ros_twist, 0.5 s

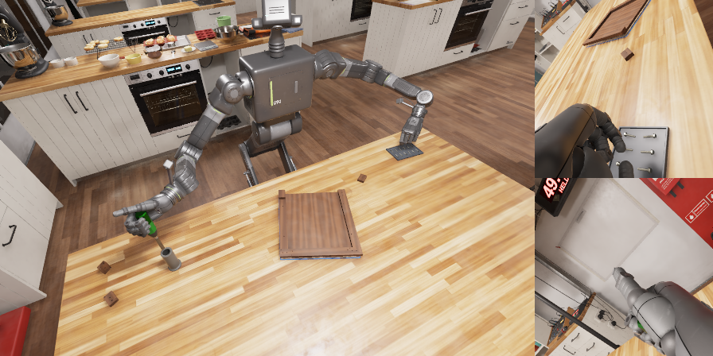R 492 -657 289, 97 -26 -1, -26 -97 0, 0, tips 65 95 80, 22 47 76, 5 45 76, -12 44 76, -30 50 78. L 320 520 45, 3 -5 -100, -49 87 -6, 3, tips 18 -34 107, 18 -60 108, 6 -43 74, -10 -40 66, -21 -39 59. Base. Camera 1011 -471 850, -68 25 -69, 41 91 -7

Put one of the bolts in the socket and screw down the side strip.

right_twist: {linear: {x: 0.000, y: 0.000, z: 0.000}, angular: {x: 0.00, y: 0.00, z: 0.00}}
right_gripper: {position: 0.000}
right_thumb: {thumb_x: 0.000, thumb_y: 0.000, thumb_z: 0.000}
right_index: {index_x: 0.000, index_y: 0.000, index_z: 0.000}
right_middle: {middle_x: 0.000, middle_y: 0.000, middle_z: 0.000}
right_ring: {ring_x: 0.000, ring_y: 0.000, ring_z: 0.000}
right_little: {little_x: 0.000, little_y: 0.000, little_z: 0.000}
left_twist: {linear: {x: -0.003, y: 0.008, z: -0.003}, angular: {x: 0.00, y: 0.00, z: 0.00}}
left_gripper: {position: 0.003}
left_thumb: {thumb_x: 0.000, thumb_y: 0.000, thumb_z: 0.000}
left_index: {index_x: 0.000, index_y: 0.000, index_z: 0.000}
left_middle: {middle_x: 0.000, middle_y: 0.000, middle_z: 0.000}
left_ring: {ring_x: 0.000, ring_y: 0.000, ring_z: 0.000}
left_little: {little_x: 0.000, little_y: 0.000, little_z: 0.000}
cmd_vel: {linear: {x: 0.000, y: 0.000}, angular: {z: 0.000}}
